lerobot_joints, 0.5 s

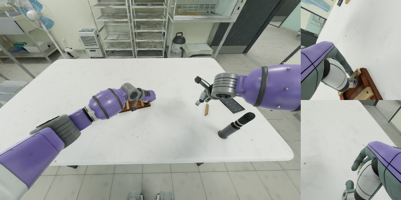R joints 123 60 -121 116 48 -66 117, 505 -261 888, 4 22 -98, 74 -66 -12, 14, tips 17 26 106, 17 67 108, 6 43 74, -10 41 66. L joints 72 23 -63 79 51 -43 -38, 592 12 786, 40 9 -91, -25 97 -2, 0, tips 15 -37 124, 16 -57 125, 7 -45 64, -10 -42 57. Torso joints 432. Base. Head 0 50. Camera 163 0 1310, 64 0 -77, 0 -100 0
{"right_j1.pos": 123.4, "right_j2.pos": 60.0, "right_j3.pos": -120.6, "right_j4.pos": 116.3, "right_j5.pos": 47.8, "right_j6.pos": -66.3, "right_j7.pos": 117.0, "right_grip.pos": 14, "right_thumb_x.pos": 17.0, "right_thumb_y.pos": 26.5, "right_thumb_z.pos": 106.5, "right_index_x.pos": 17.4, "right_index_y.pos": 66.9, "right_index_z.pos": 107.7, "right_middle_x.pos": 6.5, "right_middle_y.pos": 43.4, "right_middle_z.pos": 74.2, "right_ring_x.pos": -10.1, "right_ring_y.pos": 40.5, "right_ring_z.pos": 66.2, "left_j1.pos": 71.8, "left_j2.pos": 23.2, "left_j3.pos": -62.8, "left_j4.pos": 78.7, "left_j5.pos": 51.3, "left_j6.pos": -43.4, "left_j7.pos": -38.1, "left_grip.pos": 0, "left_thumb_x.pos": 15.1, "left_thumb_y.pos": -37.3, "left_thumb_z.pos": 124.4, "left_index_x.pos": 15.9, "left_index_y.pos": -57.5, "left_index_z.pos": 125.3, "left_middle_x.pos": 6.8, "left_middle_y.pos": -44.8, "left_middle_z.pos": 63.8, "left_ring_x.pos": -9.9, "left_ring_y.pos": -42.3, "left_ring_z.pos": 56.7, "t1.pos": 432.3, "forward.pos": 0.0, "left.pos": 0.0, "turn_left.pos": 0.0, "pan.pos": 0.0, "tilt.pos": 50.0}

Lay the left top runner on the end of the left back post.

{"right_j1.pos": 120.1, "right_j2.pos": 55.1, "right_j3.pos": -121.1, "right_j4.pos": 110.0, "right_j5.pos": 50.9, "right_j6.pos": -77.1, "right_j7.pos": 134.4, "right_grip.pos": 14, "right_thumb_x.pos": 17.0, "right_thumb_y.pos": 26.3, "right_thumb_z.pos": 106.6, "right_index_x.pos": 16.8, "right_index_y.pos": 66.7, "right_index_z.pos": 107.9, "right_middle_x.pos": 6.5, "right_middle_y.pos": 43.5, "right_middle_z.pos": 74.3, "right_ring_x.pos": -10.2, "right_ring_y.pos": 40.5, "right_ring_z.pos": 66.3, "left_j1.pos": 71.9, "left_j2.pos": 23.3, "left_j3.pos": -62.7, "left_j4.pos": 78.9, "left_j5.pos": 51.3, "left_j6.pos": -43.5, "left_j7.pos": -38.0, "left_grip.pos": 0, "left_thumb_x.pos": 16.0, "left_thumb_y.pos": -46.0, "left_thumb_z.pos": 121.6, "left_index_x.pos": 16.7, "left_index_y.pos": -50.1, "left_index_z.pos": 123.4, "left_middle_x.pos": 6.7, "left_middle_y.pos": -44.3, "left_middle_z.pos": 63.7, "left_ring_x.pos": -9.9, "left_ring_y.pos": -41.9, "left_ring_z.pos": 56.7, "t1.pos": 431.4, "forward.pos": 0.0, "left.pos": 0.1, "turn_left.pos": 0.0, "pan.pos": 0.0, "tilt.pos": 50.0}
